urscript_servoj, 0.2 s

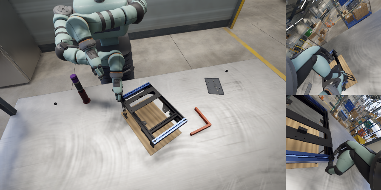R joints 87 18 -67 71 73 -105 117, 613 26 137, 0 0 -100, 97 -26 0, 13, tips 14 21 91, 14 56 91, 6 37 59. L joints 115 17 -75 54 100 -113 124, 634 -42 325, 7 -3 -100, -89 -46 -5, 12, tips 15 -22 91, 14 -57 92, 6 -37 62. Torso joints 209. Base. Camera 1114 65 744, -63 10 -77, 20 98 -4
servoj([1.5213, 0.3173, -1.1635, 1.2321, 1.2701, -1.8306, 2.0346]) # right
rq_move(214) # right
set_thumb([0.014, 0.021, 0.091]) # right
set_index([0.014, 0.056, 0.091]) # right
set_middle([0.006, 0.037, 0.059]) # right
servoj([2.0104, 0.3028, -1.3075, 0.9478, 1.7449, -1.9660, 2.1718]) # left
rq_move(218) # left
set_thumb([0.015, -0.022, 0.091]) # left
set_index([0.014, -0.057, 0.092]) # left
set_middle([0.006, -0.037, 0.062]) # left
set_torso([0.209])
set_base([0.000, 0.000, 0.0000])

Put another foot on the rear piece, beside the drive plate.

servoj([1.5225, 0.3168, -1.1628, 1.2305, 1.2708, -1.8309, 2.0336]) # right
rq_move(212) # right
set_index([0.014, 0.057, 0.091]) # right
set_middle([0.006, 0.037, 0.061]) # right
set_middle([0.006, -0.036, 0.061]) # left
set_base([0.000, 0.000, 0.0001])
